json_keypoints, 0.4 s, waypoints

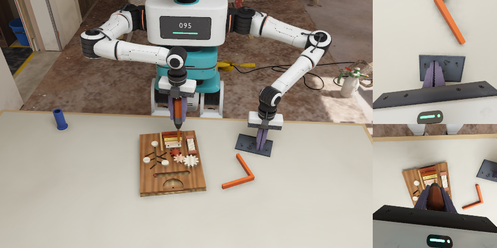R 407 -12 172, 0 0 -100, 17 99 0, 33. L 391 326 15, 1 -1 -100, -8 -100 1, 2. Base. Camera 1364 76 975, -75 -4 -66, -6 100 0
{"right": {"points": [407.1, -11.7, 292.1, 402.0, -37.9, 172.1, 411.0, 14.8, 172.1]}, "left": {"points": [390.3, 326.5, 135.1, 390.3, 314.6, 15.2, 392.2, 336.9, 15.0]}, "base": [0.0, 0.0, 0.000]}

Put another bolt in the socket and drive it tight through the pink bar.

{"right": {"points": [403.2, -10.6, 293.1, 399.3, -32.0, 173.1, 406.7, 10.9, 173.1]}, "left": {"points": [390.0, 326.7, 134.1, 390.0, 313.1, 14.2, 392.0, 338.2, 14.0]}}
